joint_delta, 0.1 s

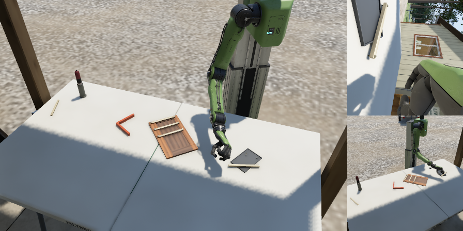R joints 5 21 66 1 -41, 579 -395 90, 61 -63 -48, 77 61 18, 7, tips 17 31 106, 18 63 108, 6 44 74, -10 40 66. Torso joints 820. Base. Camera 1495 -747 1197, -75 11 -65, 15 99 -1

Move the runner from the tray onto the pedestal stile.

R516474493501467500t500500500i500500499m500500500r500500500 B508500470
